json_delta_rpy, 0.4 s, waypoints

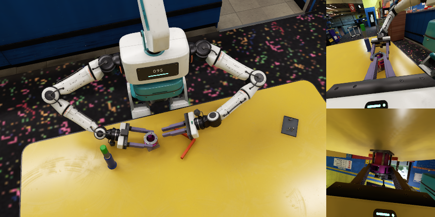R 368 -89 62, 21 95 -23, -98 21 0, 72. L 363 -13 105, -6 -95 -29, -100 7 -1, 22. Base. Camera 1045 -69 1379, -54 5 -84, 16 99 -5

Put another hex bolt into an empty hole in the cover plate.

{"right": {"position": {"x": -0.2, "y": 0.2, "z": 0.0}, "grip": 0.51}, "left": {"position": {"x": -3.9, "y": 142.0, "z": -10.0}, "rotation": {"roll": 15.4, "pitch": 1.5, "yaw": 1.2}}, "base": {"forward": 0.0, "left": 0.1, "turn_left": 0.0}}
